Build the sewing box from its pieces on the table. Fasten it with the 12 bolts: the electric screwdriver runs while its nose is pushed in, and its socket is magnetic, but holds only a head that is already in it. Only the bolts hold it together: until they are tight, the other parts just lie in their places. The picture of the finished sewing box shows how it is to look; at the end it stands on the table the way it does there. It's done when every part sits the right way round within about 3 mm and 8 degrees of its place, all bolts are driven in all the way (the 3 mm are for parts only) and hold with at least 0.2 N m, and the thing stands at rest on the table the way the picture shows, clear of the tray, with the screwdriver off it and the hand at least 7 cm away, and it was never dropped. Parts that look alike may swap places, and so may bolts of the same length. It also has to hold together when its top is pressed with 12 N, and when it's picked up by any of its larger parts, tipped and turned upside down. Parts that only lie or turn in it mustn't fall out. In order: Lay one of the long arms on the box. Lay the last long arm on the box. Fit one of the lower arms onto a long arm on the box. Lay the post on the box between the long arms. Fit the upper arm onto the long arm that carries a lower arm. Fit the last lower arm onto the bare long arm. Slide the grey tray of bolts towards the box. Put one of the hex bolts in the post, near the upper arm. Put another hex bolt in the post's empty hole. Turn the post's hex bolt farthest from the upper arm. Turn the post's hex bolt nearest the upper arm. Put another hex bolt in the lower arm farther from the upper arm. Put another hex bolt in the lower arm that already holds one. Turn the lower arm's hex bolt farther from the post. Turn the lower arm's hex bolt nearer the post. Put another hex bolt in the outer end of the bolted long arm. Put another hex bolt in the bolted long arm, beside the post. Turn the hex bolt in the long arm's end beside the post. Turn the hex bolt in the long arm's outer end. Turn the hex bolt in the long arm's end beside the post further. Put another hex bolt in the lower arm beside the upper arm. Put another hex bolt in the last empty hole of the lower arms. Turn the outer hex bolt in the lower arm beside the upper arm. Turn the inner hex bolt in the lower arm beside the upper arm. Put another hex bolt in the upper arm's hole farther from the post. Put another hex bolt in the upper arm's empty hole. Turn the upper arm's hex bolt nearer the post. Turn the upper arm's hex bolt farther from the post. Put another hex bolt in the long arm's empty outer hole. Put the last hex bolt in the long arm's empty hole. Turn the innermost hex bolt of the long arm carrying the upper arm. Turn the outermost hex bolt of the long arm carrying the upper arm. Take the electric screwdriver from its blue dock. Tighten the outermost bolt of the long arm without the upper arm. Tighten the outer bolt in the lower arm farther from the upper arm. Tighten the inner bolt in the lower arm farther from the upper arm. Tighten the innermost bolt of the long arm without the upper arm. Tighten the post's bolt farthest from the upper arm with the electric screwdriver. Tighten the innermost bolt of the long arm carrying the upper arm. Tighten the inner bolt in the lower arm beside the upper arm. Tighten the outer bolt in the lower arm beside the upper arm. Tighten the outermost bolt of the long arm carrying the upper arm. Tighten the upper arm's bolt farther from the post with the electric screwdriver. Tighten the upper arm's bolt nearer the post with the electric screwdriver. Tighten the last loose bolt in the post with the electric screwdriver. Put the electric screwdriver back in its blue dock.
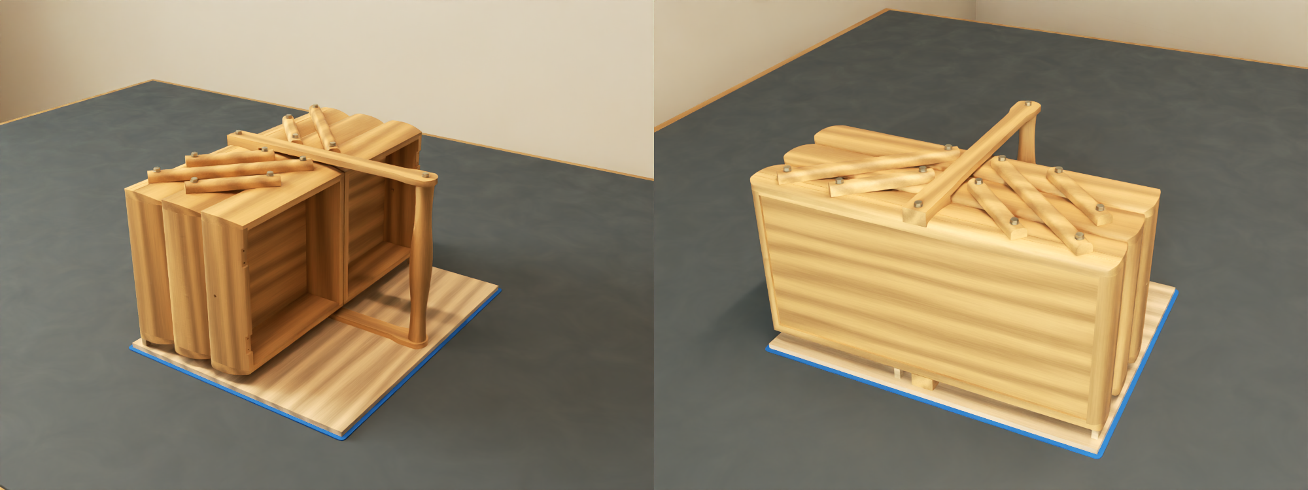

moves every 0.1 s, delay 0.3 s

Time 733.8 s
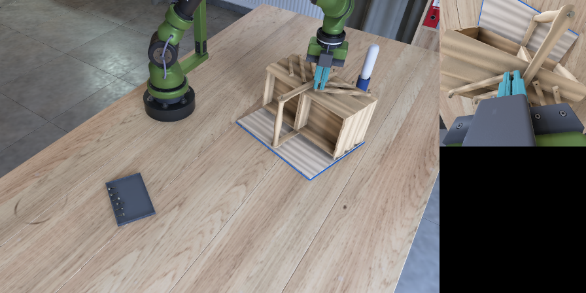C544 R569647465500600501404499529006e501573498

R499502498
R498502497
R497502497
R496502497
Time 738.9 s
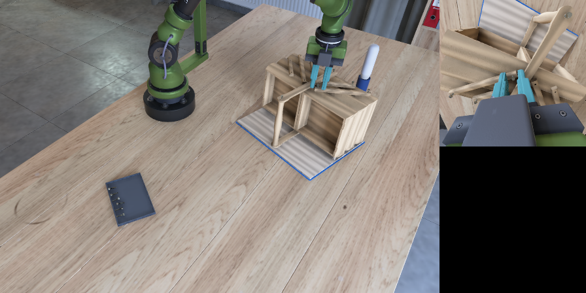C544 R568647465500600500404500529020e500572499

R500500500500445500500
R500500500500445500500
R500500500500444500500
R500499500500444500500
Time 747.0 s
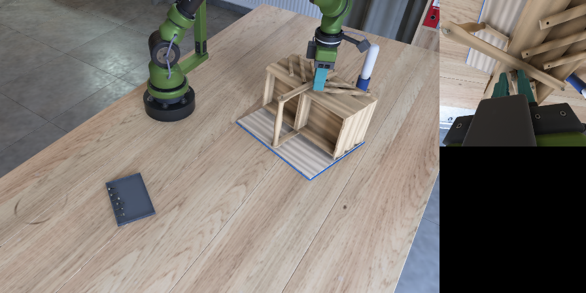C544 R568647466500600500511500599020e503575506

R500500500500448500500
R500500500500448500500
R500500500500448500500
R500500500500448500500
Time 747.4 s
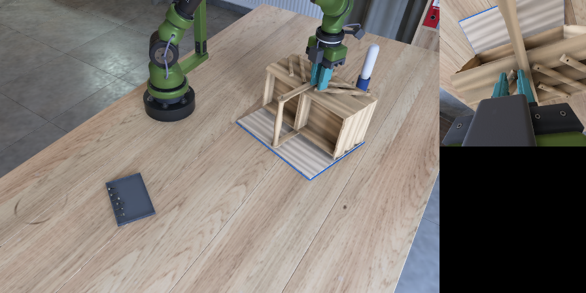C544 R568647466500600500440500580020e501573501

R499500500500449500500
R499500500500449500500
R500500500500448500500
R500500500499448500500
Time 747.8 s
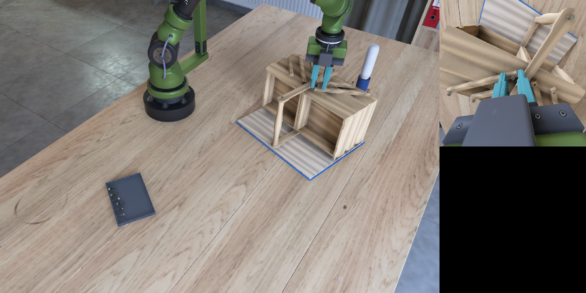C544 R568647466500600501401500515020e499572497

R500500500499448500500
R500500500500449501500
R500500500500449501500
R500500500500448500500
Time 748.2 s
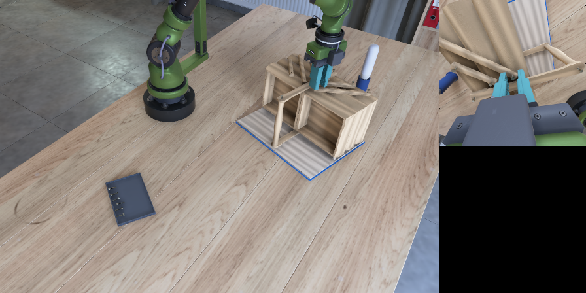C544 R568647466500600500418500443020e498571494

R500500500500448500500
R500500500500448500500
R500500500500448500500
R500500500500449500500
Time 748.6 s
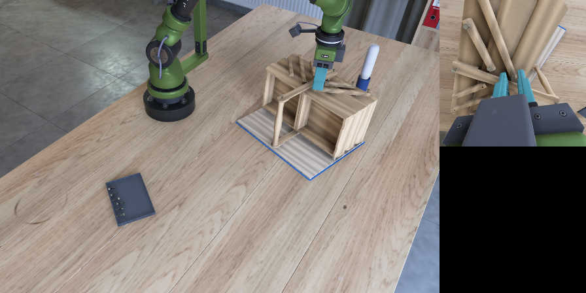C544 R568647466500600500481500402020e497571491

R500500500499449500500e500500497
R500500500499448500500
R500499500500448501500
R500499499500448501500
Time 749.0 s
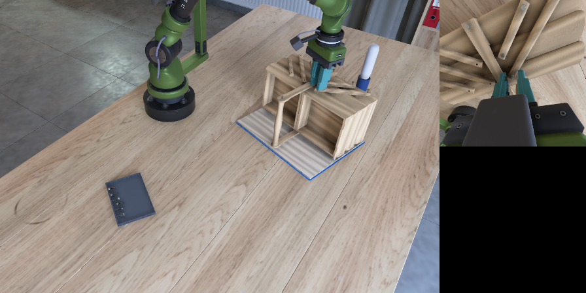C544 R568647466500600500554500416020e496571488

R500500500500448500500
R500500500500451500500
R500500500500468500500
R500500500500487500500
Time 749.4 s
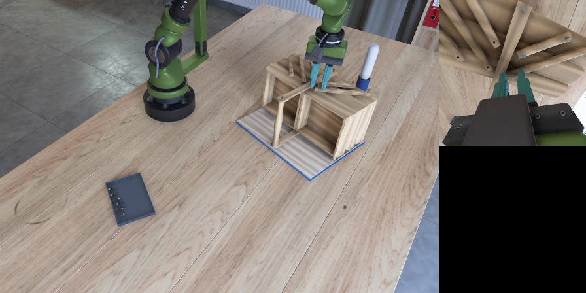C544 R568647466500600500597500477020e495571486

hold
hold
hold
hold
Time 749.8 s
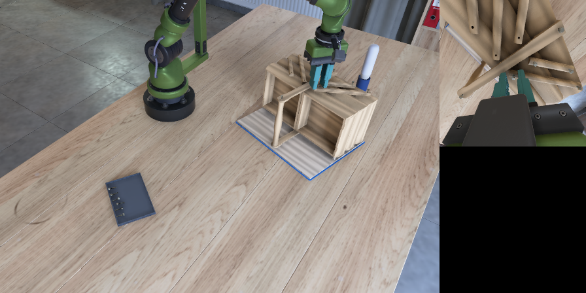C544 R568647465500600500597500524020e495571484

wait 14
R500501500
R500501500500500500480
hold
hold
hold
hold
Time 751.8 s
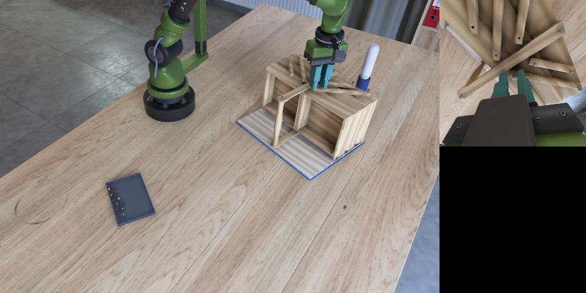C544 R568647466500600500597500524020e495571484

hold
R500500500500505500500
R500501500500525500500
R500501500500545500500
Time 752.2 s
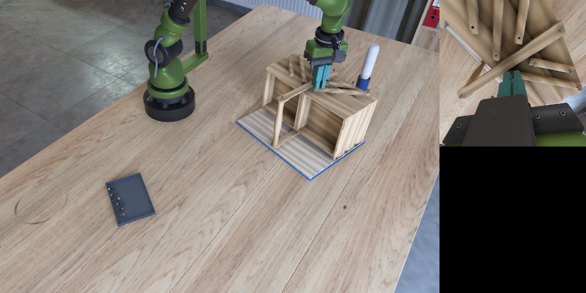C544 R568647466500600500597500524006e495571484

R500501500500553500500
R500501500500555500500
R500501500500555500500
R500501500500555500500
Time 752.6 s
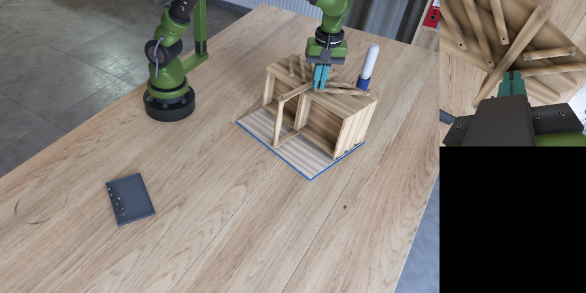C544 R568647466500600500598500480006e495571485

R500501500500555500500
R500501500500555500500
R500501500500556500500
R500501499500556500500
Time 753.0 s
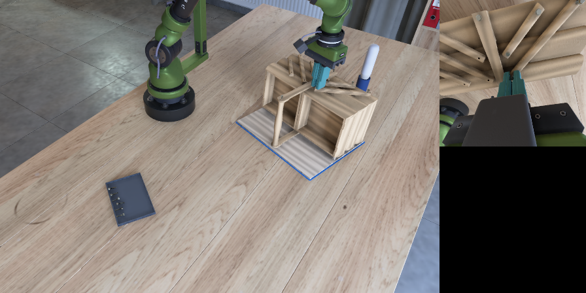C544 R568647466500600500553500415006e496571488

R500500500500555500500
R500500500500555500500
R500500500500555500500
R500499500500555500500e503501511
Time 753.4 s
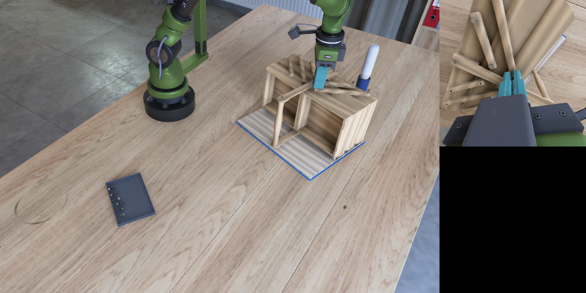C544 R568647466500600500474500403006e497571491

R500499500500555500500
R500499500500555500500
R500500499500555500500
R500500500500550500500
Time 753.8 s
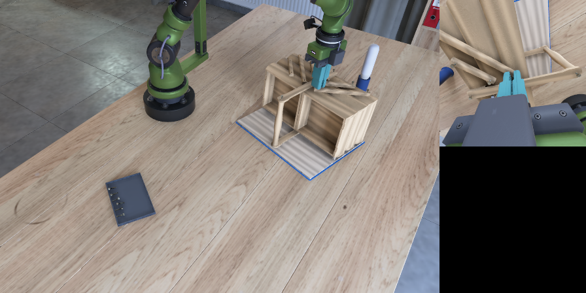C544 R568647466500600501412500452006e498572494

R500500500500530500500
R499500500500511500500
hold
hold
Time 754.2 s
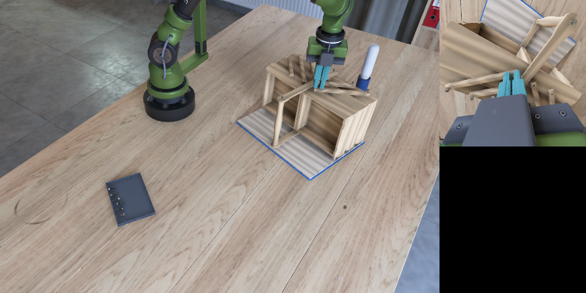C544 R568647466500600501403500524006e500572498

hold
hold
hold
R500500500500499500514
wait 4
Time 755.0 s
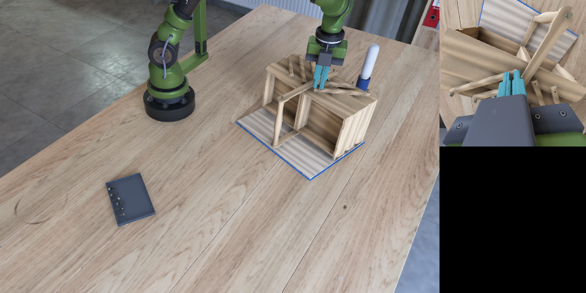C544 R568647465500600501404500528006e500572498

hold
hold
hold
hold
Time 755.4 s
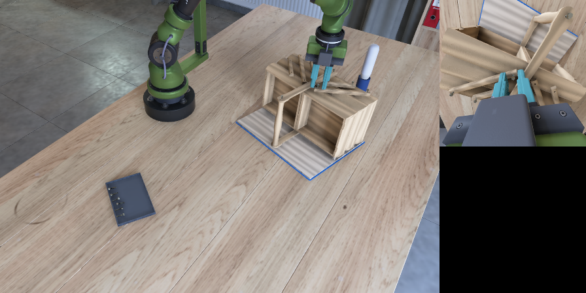C544 R568647465500600501404500527020e500572498

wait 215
R499498500
R499495500
R503492500500498500500
R510492499499493500500
R516495498499489500500
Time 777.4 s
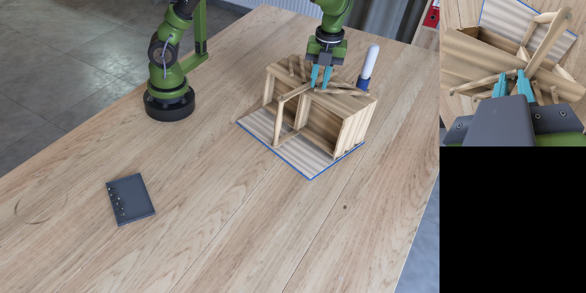C544 R568646465500600501404500527020e500572498

R521498497499485499500
R524500497499483498500
R524501496499483498500
R525501496499483499500
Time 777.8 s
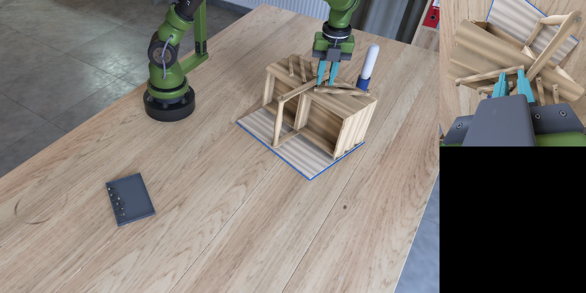C544 R573643465500600500401500516020e502574497

R525500496499482499500
R525500497499482498500
R523500496499483498500
R523500496499483499500
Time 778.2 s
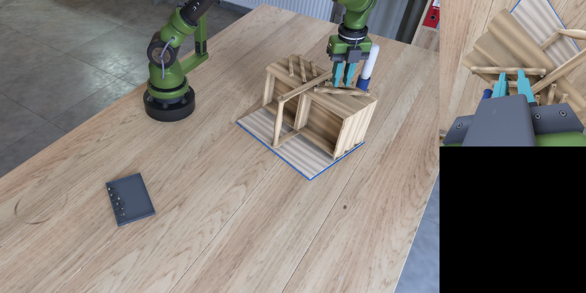C544 R584644463503600499401502490020e509580494

R524500496499483499500
R524501496499484499500
R521504496500486501500
R515508497500490502500
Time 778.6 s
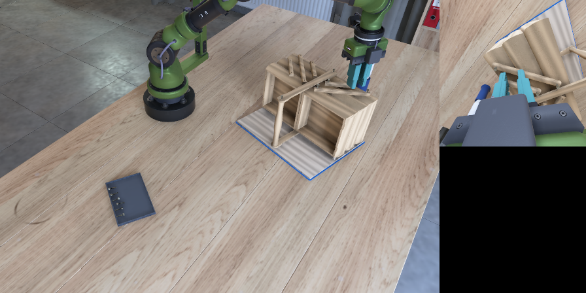C544 R594643462505600499407504465020e517588490

R507510499
R502507500500489501500
R500503501499470501500
R500501500498454501500
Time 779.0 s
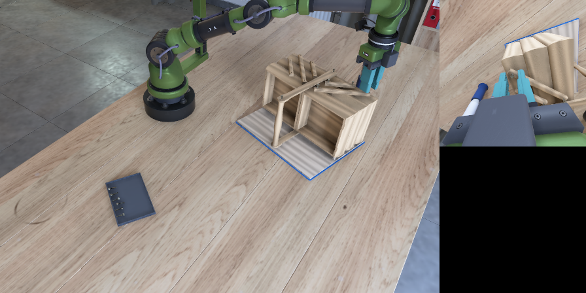C544 R601646460504600499414503449020e526603484

R500499500498447500500
R500500499498446501500
R500500500498447501500
R500500500498447501500
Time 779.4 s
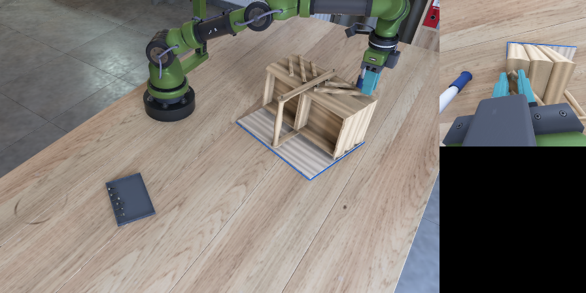C544 R601647460503600499448501414020e527604484

R500500500498446501500
R500500500498446501500
R500500500498447501500
R500500500498447501500
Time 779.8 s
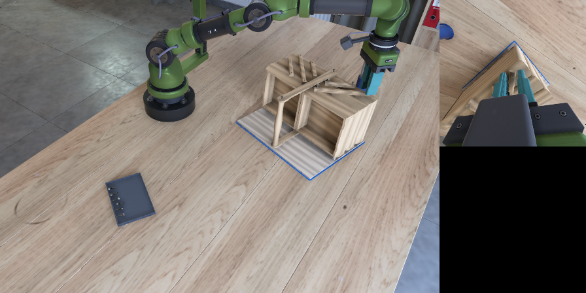C544 R601647460503600499524498403020e526604483

R500500501498447501500
R500500500498446501500
R500500500499446501500
R500500500499457501500
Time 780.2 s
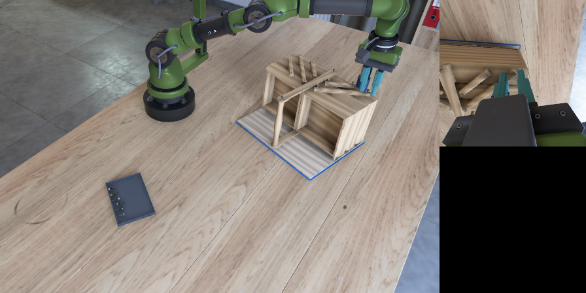C544 R601647460503600499586497449020e526603482

R500500500499477500500
hold
hold
hold
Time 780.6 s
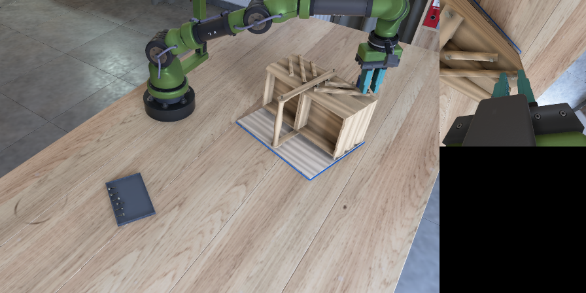C544 R601647461503600499599497514020e526604481

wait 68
R499500500500500500480
hold
hold
hold
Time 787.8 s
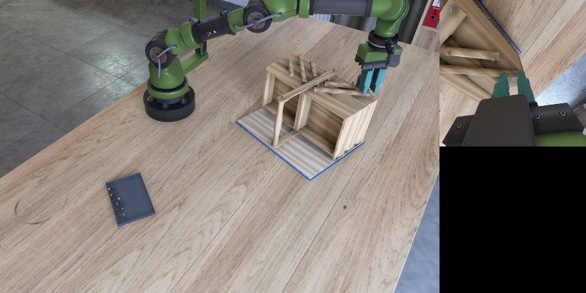C544 R601647460503600499599497516020e525603481

hold
hold
R500501499500504500500
R500501499501522500500
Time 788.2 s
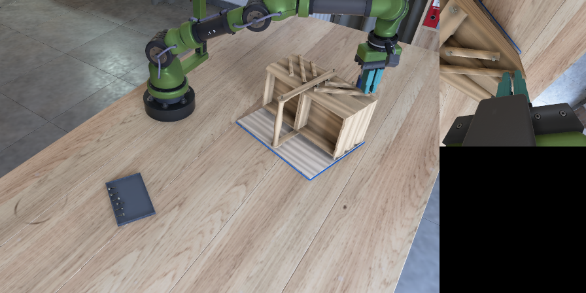C544 R601647460504600499599497516006e525602481

R500502499502541500500
R499502500502550499500
R499502500501553499500
R500502500502553500500
